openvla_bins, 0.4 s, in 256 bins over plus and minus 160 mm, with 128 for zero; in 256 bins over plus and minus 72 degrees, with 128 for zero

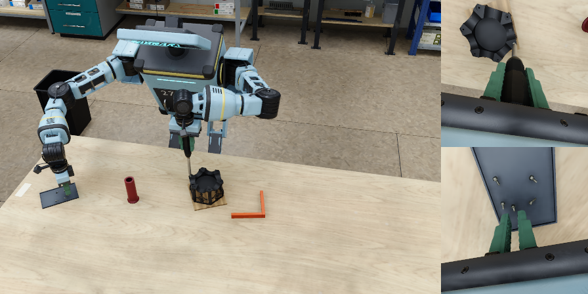R -630 178 1866, 3 77 64, -40 -58 71, 12. L -127 0 1731, 3 76 64, -97 -13 19, 28. Base. Camera 2098, -3 -77 -64

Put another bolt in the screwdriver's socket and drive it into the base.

128 129 129 128 128 128 27 128 128 128 128 128 128 0 128 128 128
